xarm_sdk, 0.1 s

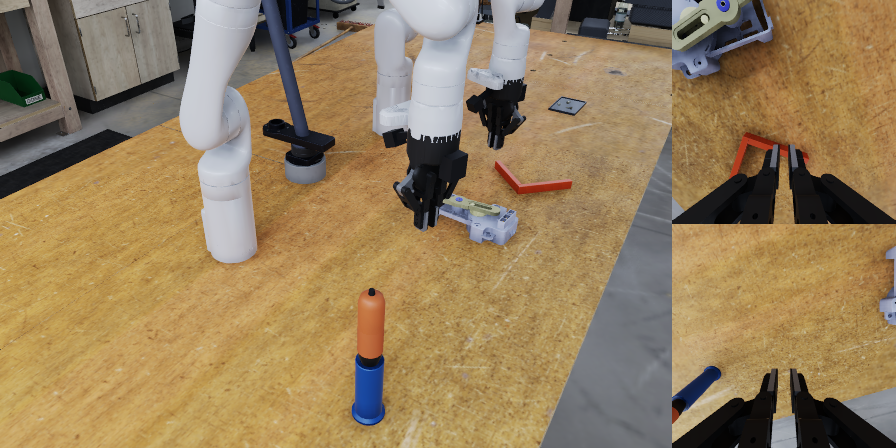R 451 -293 201, 0 0 -100, 33 94 0, 14. L 395 194 118, 0 0 -100, -91 42 0, 9. Camera 752 -1003 692, -46 69 -56, 84 55 -1
right.set_servo_cartesian([450.6, -293.4, 200.7, -179.8, 0.2, 160.6])
right.set_gripper_position(135)
left.set_servo_cartesian([394.9, 194.3, 118.2, -179.9, -0.2, -114.8])
left.set_gripper_position(94)

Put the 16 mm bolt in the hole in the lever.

right.set_servo_cartesian([450.6, -293.4, 200.8, -179.8, 0.2, 160.6])
left.set_servo_cartesian([393.8, 223.4, 119.1, -179.9, -0.2, -105.8])
left.set_gripper_position(97)
